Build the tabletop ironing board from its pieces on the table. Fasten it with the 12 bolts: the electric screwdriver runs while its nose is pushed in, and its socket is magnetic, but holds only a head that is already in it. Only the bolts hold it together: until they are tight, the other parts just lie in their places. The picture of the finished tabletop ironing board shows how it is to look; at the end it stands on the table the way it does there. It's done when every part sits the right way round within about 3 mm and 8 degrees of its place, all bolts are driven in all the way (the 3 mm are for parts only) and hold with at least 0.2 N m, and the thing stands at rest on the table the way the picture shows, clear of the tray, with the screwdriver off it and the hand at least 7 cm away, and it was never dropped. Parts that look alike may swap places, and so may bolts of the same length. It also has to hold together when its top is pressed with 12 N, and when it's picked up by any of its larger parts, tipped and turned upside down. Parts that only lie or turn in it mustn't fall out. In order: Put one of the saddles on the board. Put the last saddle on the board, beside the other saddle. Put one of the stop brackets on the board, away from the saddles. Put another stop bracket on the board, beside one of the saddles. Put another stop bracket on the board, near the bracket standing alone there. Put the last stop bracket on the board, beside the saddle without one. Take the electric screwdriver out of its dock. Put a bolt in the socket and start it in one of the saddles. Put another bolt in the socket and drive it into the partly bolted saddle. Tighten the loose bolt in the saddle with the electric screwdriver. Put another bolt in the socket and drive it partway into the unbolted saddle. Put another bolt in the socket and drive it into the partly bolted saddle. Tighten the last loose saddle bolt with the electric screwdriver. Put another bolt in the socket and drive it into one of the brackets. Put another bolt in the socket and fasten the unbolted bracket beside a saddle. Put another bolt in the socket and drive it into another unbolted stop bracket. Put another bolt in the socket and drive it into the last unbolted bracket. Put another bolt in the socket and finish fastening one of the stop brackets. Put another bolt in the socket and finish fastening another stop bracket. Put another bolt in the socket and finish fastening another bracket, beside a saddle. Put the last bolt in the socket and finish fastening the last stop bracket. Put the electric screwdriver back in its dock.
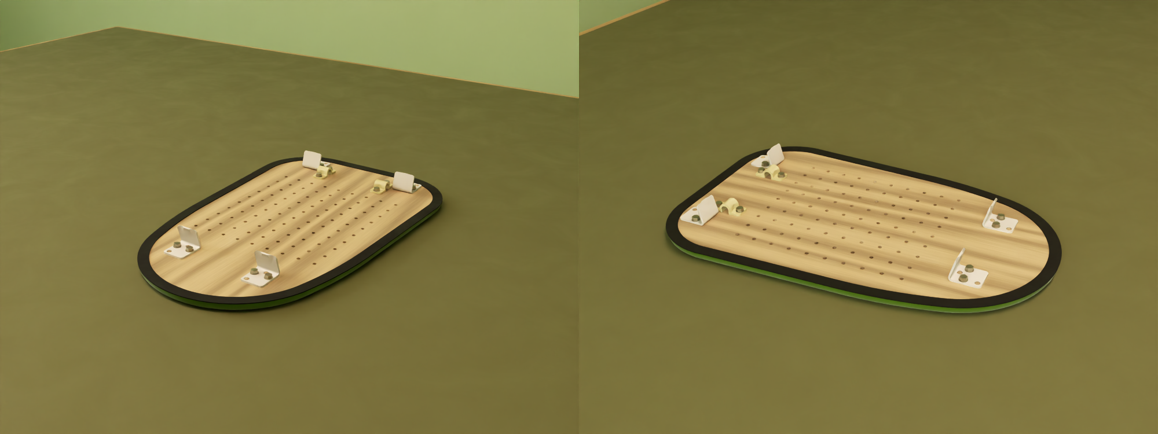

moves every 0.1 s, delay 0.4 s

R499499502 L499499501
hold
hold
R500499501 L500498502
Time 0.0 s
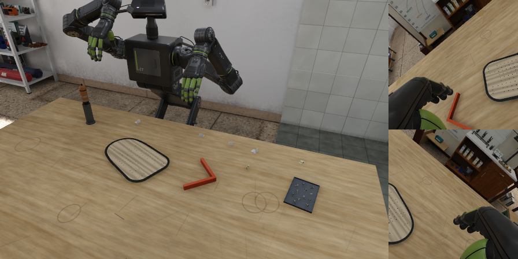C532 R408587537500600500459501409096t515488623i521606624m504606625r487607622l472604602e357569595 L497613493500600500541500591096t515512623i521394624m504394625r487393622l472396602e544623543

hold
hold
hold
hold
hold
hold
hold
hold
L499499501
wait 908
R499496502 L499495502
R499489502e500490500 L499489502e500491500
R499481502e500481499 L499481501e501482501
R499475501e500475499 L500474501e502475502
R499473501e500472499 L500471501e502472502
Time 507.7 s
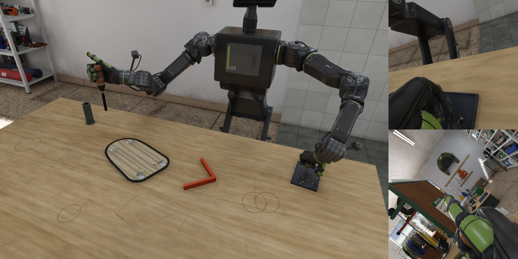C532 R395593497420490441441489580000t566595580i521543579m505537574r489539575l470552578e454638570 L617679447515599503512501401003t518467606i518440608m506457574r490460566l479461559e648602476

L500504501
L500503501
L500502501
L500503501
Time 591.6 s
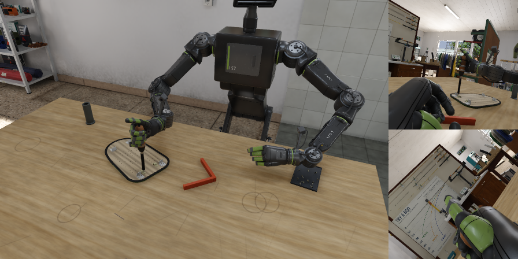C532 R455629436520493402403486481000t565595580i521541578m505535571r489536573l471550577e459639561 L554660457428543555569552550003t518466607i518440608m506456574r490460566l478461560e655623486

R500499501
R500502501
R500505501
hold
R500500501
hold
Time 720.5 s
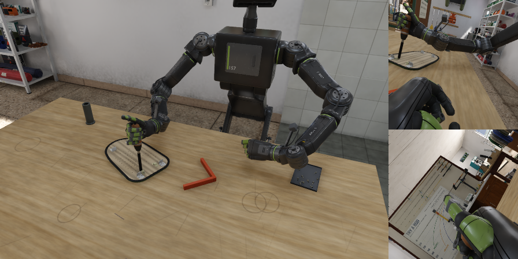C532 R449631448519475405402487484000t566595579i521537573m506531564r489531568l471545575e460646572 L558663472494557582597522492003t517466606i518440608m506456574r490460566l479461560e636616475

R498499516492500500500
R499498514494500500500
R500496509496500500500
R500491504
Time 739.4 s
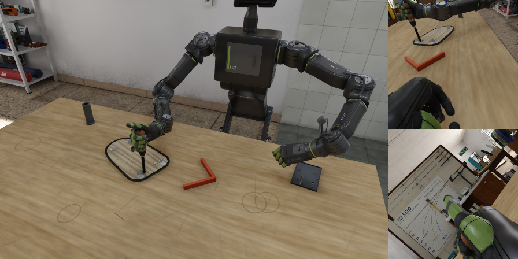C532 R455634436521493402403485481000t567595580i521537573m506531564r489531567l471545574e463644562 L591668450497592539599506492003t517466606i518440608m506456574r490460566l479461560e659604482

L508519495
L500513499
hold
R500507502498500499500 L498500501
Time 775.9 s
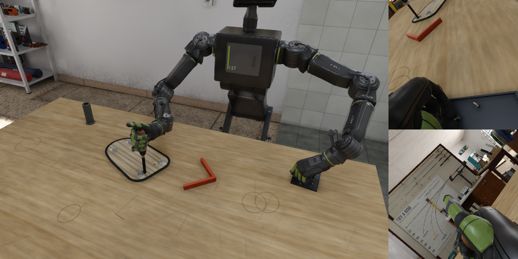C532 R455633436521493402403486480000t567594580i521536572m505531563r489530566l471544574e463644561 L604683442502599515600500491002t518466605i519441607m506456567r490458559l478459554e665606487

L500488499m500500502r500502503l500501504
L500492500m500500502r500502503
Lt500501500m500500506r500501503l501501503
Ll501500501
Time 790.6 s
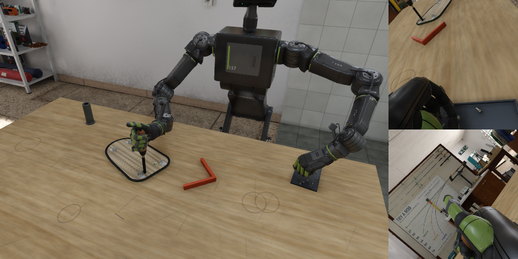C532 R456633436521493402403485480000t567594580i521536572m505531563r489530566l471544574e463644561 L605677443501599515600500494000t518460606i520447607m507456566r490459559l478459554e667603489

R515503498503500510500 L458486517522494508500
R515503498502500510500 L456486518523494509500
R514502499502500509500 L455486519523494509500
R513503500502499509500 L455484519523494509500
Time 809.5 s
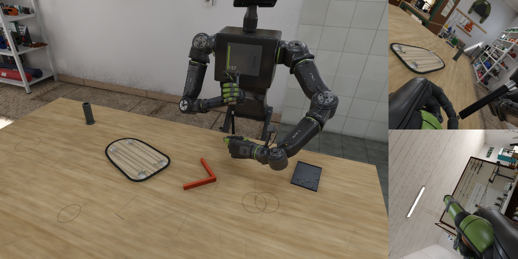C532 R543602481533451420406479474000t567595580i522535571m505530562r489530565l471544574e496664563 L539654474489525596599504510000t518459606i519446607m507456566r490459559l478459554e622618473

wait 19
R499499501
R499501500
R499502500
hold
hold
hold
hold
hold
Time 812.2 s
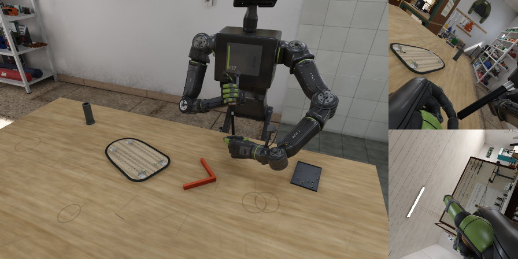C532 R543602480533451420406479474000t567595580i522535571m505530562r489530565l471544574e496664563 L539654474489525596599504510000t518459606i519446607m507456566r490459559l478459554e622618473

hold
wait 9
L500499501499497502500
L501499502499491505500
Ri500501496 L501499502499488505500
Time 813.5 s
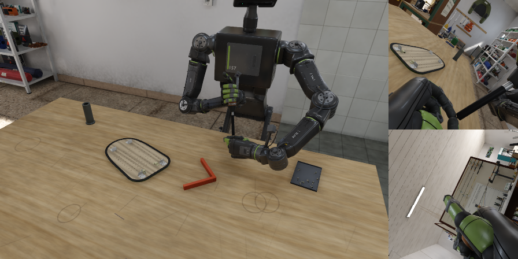C532 R543602480533451420406479474000t567595580i522535571m505530562r489529565l471544574e496664563 L539654474489525596599504510000t518459606i519446607m507456566r490459559l478459554e622618473

L501498501499490504500
L500498501500499500500
L498499501501509496500
L497499500501515493500
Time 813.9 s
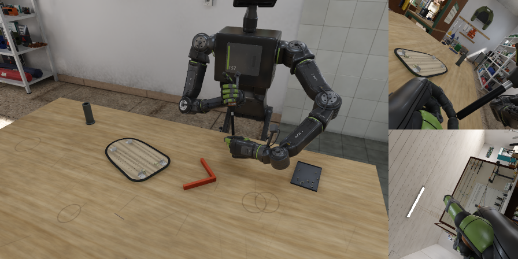C532 R543602480533451420406479474000t567595580i522535571m505530562r489529565l471544574e496664563 L539654474478525594598509520000t518459606i519446607m507456566r490459559l478459554e629619474

L497499500501517493500
L498498501501515494500
L499498502500512495500
L500499502500508496500
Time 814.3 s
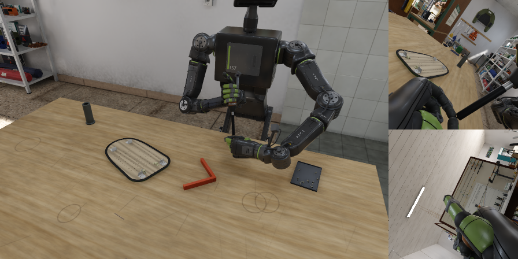C532 R543602480533451420406480474000t567595580i521535571m505530562r489529565l471544574e496664563 L539654474487525596599505512000t518459606i519446607m507456566r490459559l478459554e623618473

L500501501
L501503500500498501500
L501504499499493504500
L501505499499490505500
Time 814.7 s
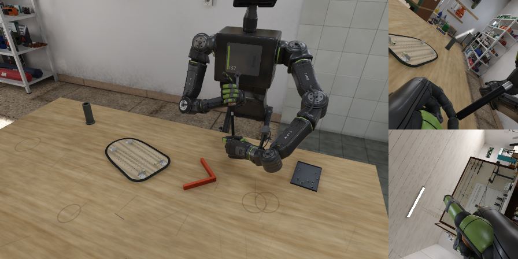C532 R543602480533450420406479474000t567595580i521535571m505530562r489529565l471544574e496664563 L539654474507525597600497494000t518459606i519446607m507456566r490459559l478459554e611617472

L501505498499489504500
L501503499499492503500i500501500
L500501500
L499499501500500500500
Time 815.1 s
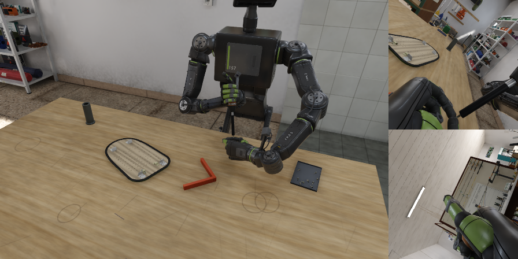C532 R543602480533450420406479474000t567595580i521535571m505530562r489529565l471544574e496664563 L539656474498525597600501502000t518459605i519447607m507456566r490459559l478459554e615619473

hold
Li500501500
hold
hold
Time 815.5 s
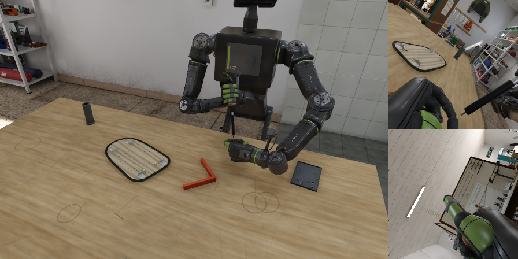C532 R543602480533451420406479474000t567595580i521535571m505530562r489529565l471544574e496664563 L539658473491525596600504508000t518459605i519447607m507456566r490459559l478459554e619620473

hold
hold
hold
hold
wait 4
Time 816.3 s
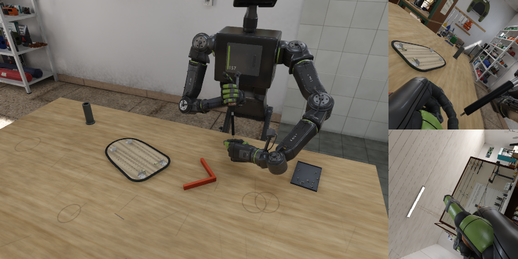C532 R543602480533451420406479474000t567595580i521535571m505530562r489529565l471544574e496664563 L539657473491525596600504508000t518459605i519447607m507456566r490459559l478459554e619620473

hold
hold
hold
hold
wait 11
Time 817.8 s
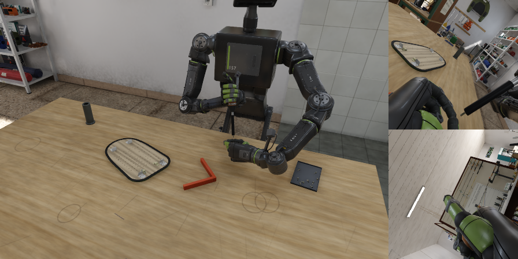C532 R543602480533451420406479474000t567595580i521535571m505530562r489529565l471544574e496664563 L539657473491525596600504508000t518459605i519447607m507456566r490459559l478459554e619620473

hold
hold
hold
hold
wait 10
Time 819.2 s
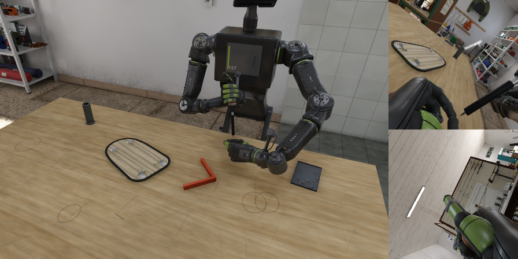C532 R543602480533451420406479474000t567595580i521535571m505530562r489529565l471544574e496664563 L539657473491525596600504508000t518459605i519447607m507456566r490459559l478459554e619620473

hold
hold
hold
hold
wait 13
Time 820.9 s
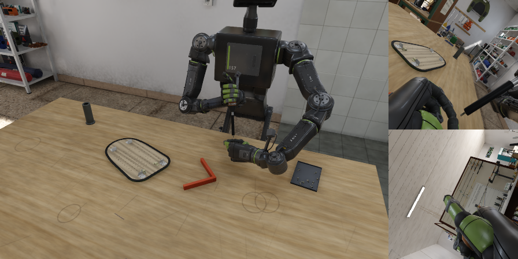C532 R543602480533451420406479474000t567595580i521535571m505530562r489529565l471544574e496664563 L539657473491525596600504508000t518459605i519447607m507456566r490459559l478459554e619620473

hold
hold
hold
hold
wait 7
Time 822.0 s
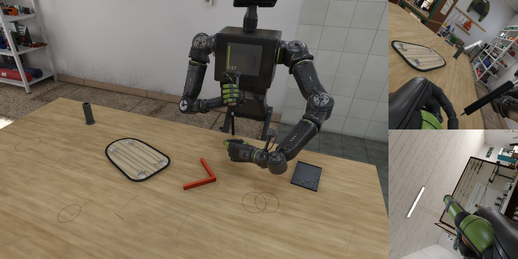C532 R543602480533451420406479474000t567595580i521535571m505530562r489529565l471544574e496664563 L539657473491525596600504508000t518459605i519447607m507456566r490459559l478459554e619620473

hold
hold
hold
hold
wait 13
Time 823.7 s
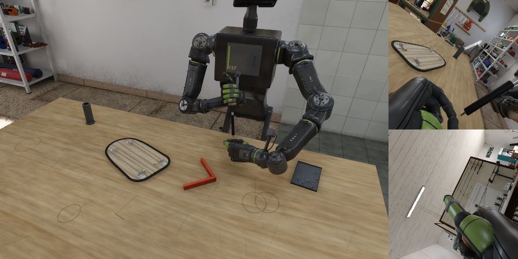C532 R543602480533451420406479474000t567595580i521535571m505530562r489529565l471544574e496664563 L539657473491525596600504508000t518459605i519447607m507456566r490459559l478459554e619620473

hold
hold
hold
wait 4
R498492503 L502499499497503499500t499500500i500499500m500500502r500500501l501501501
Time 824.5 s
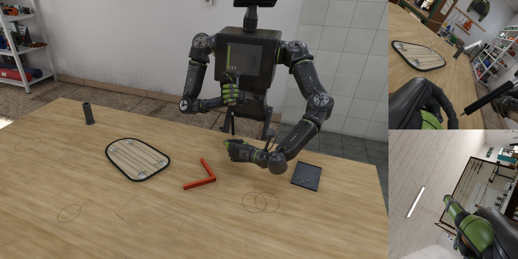C532 R543602480533451420406479474000t567595580i521535571m505530562r489529565l471544574e496664563 L539657473491525596600504508000t518459605i519447607m507456566r490459559l478459554e619620473

R494485504 L505499496492507499500t499504500i499496500m500502504r500502503l500500502
R482489498503501501500 L510493492486513500500t499507501i499493501m500500503r500503504l500501505
R468500489506502501500 L515487491480518500500t500507501m500500502r500502504
R459506483507503501500 L514485492481517499500m500500502r500500502l501501503
R457509480507503501500e471491504 L510488496485513499500m500500502r500499502
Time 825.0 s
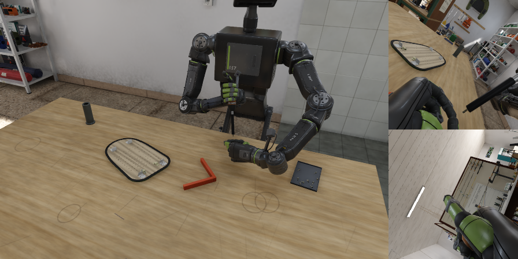C532 R542600481533451420406479474000t567595580i521535571m505530562r489529565l471544574e495663563 L541658472496531595600504503000t518459605i519446607m507456568r490459560l479460555e617618473

R457511481507503501500 L506493499492508500500m500500502
R458511483508503501500 L503497500497503500500m500500502l500500501
R458511484508503501500 Lm499500502r500499501
R458509483508502501500
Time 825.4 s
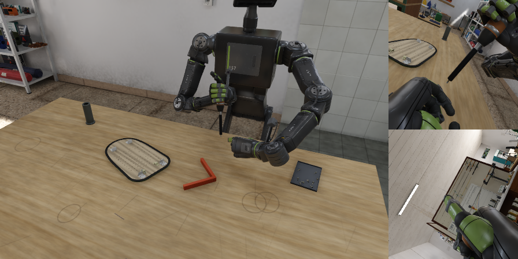C532 R526602474531459414405481475000t567595580i521535571m505530562r489529565l471544574e485661565 L547654467516553583598502480003t518466606i518440608m507457571r490461564l479461559e614609470

R456509482508503501500 Lm500500501
R455509481508503502500e475483503
R457509481508503502500
R458508481508503501500
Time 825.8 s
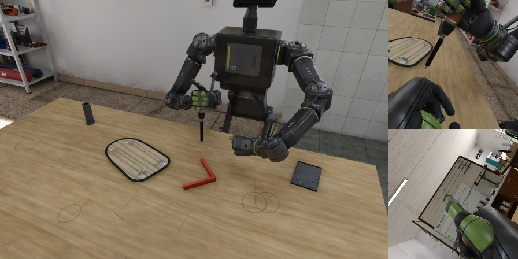C532 R507608466528469409404483476000t567595580i522535571m505530562r489529565l471544574e474657569 L548654467518556581597501477003t518466606i518440608m506457573r490460566l479461560e613608470

R458509481508503501500
R456510481508503502500
R459513481508503501500
R465516482507502501500
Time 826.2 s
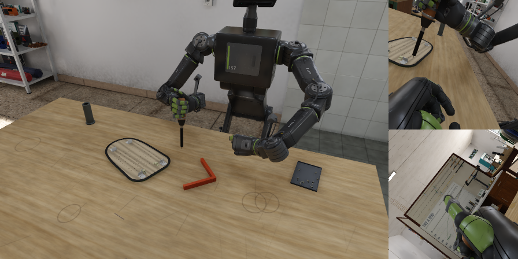C532 R488613458525479405404484479000t567595580i522535571m505530562r489529565l471544574e465650570 L547654467518556581597501477003t518466606i518440608m507457574r490460566l479461560e613608470

R478519488505502501500
R492519496
R500515501
R501508502
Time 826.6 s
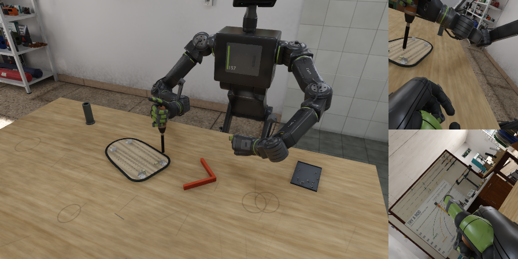C532 R470619450522490403403485480000t566595580i522535571m505530562r489529565l471544574e460645570 L547654467518556581597501477003t518466606i518440608m507457574r490460566l479461560e613608470

R501505502
R502504502e499499500
hold
R501499501
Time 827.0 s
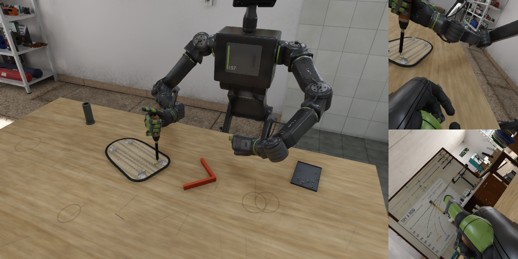C532 R467626449520491403403485481000t566595580i522535571m505530562r489529565l471544574e461647571 L547654467518556581597501477003t518466606i518440608m507457574r490460566l479461560e614608470

hold
hold
hold
hold
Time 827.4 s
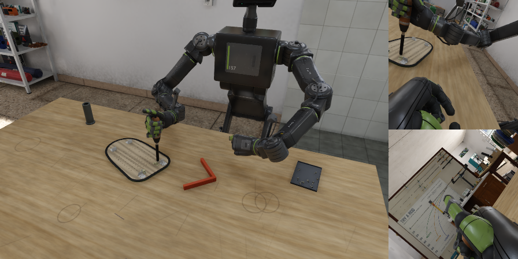C532 R468628449520491402403485481000t566595580i522535571m505530562r489529565l471544574e461647571 L547654467518556581597501477003t518466606i518440608m507457574r490460566l479461560e614608470

hold
hold
hold
hold
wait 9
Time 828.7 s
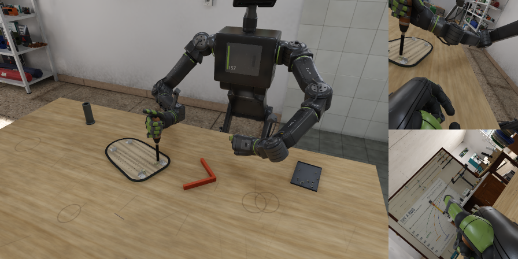C532 R468628449520491402403485481000t566595580i522535571m505530562r489529565l471544574e461647571 L547654467518556581597501477003t518466606i518440608m507457574r490460566l479461560e613608470

hold
hold
hold
hold
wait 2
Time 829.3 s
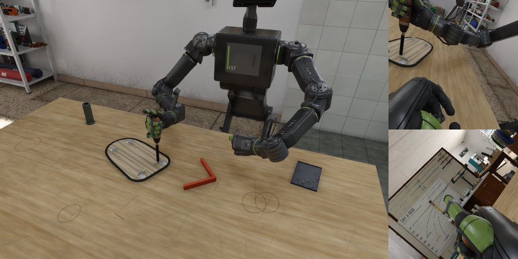C532 R468628449520491402403485481000t566595580i522535571m505530562r489529565l471544574e461647571 L547654467518556581597501477003t518466606i518440608m507457574r490460566l479461560e614608470

hold
hold
hold
hold
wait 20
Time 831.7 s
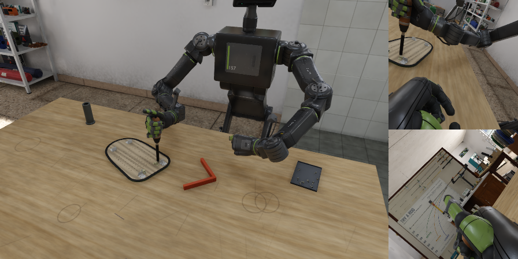C532 R468628449520491402403485481000t566595580i522535571m505530562r489529565l471544574e461647571 L547654467518556581597501477003t518466606i518440608m507457574r490460566l479461560e614608470

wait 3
R500500500
R500501500
R500502501
R500503501
R500503501
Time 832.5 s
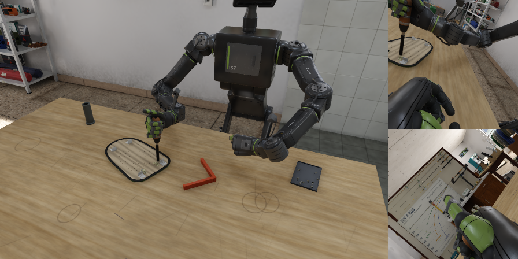C532 R468628449520491402403485481000t566595580i522535571m505530562r489529565l471544574e461647571 L547654467518556581597501477003t518466606i518440608m507457574r490460566l479461560e613608470

R501502501
hold
hold
hold
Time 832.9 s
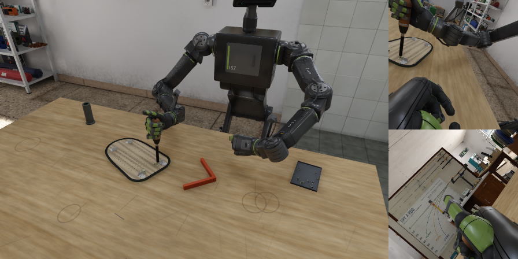C532 R467630449520491402403485481000t566595580i522535571m505530562r489529565l471544574e462647571 L547654467518556581597501477003t518466606i518440608m507457574r490460566l479461560e614608470

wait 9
R500499501
R500500500
hold
hold
hold
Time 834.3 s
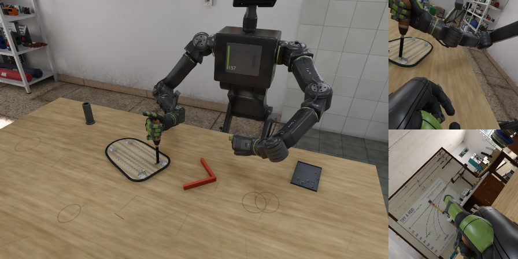C532 R467630449520491402403485481000t566595580i522535571m505530562r489529565l471544574e462648571 L547654467518556581597501477003t518466606i518440608m507457574r490460566l479461560e613608470

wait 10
R501500501
R500501501
hold
R501499501
R502499502
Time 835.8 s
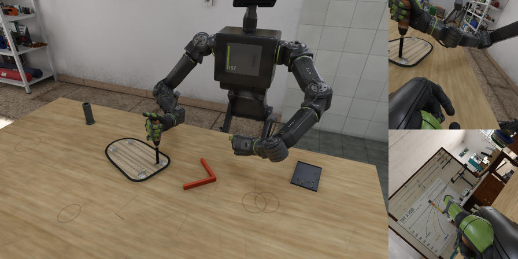C532 R467631448520491402403485481000t566595580i522535571m505530562r489529565l471544574e462648571 L547654467518556581597501477003t518466606i518440608m507457574r490460566l479461560e614608470

R504499501
R503499501
hold
R500499501
